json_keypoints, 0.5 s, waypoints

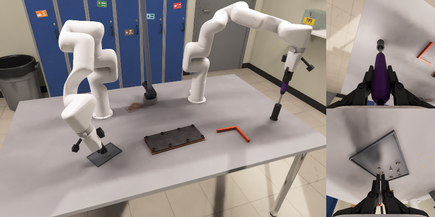R 451 -366 55, -9 37 -92, -100 -1 9, 2. L 420 697 290, 0 0 -100, 43 -91 0, 30. Camera 1318 -363 816, -80 28 -54, 32 95 2
{"right": {"points": [462.1, -410.8, 165.9, 462.1, -365.8, 54.1, 440.3, -366.0, 56.2]}, "left": {"points": [419.1, 696.3, 410.2, 430.3, 673.8, 290.2, 409.0, 719.2, 290.2]}}

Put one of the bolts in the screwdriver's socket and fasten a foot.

{"right": {"points": [465.0, -385.5, 166.4, 461.1, -336.4, 56.6, 442.9, -330.1, 61.9]}, "left": {"points": [420.0, 624.2, 453.1, 424.6, 615.1, 333.1, 415.6, 632.9, 333.1]}}
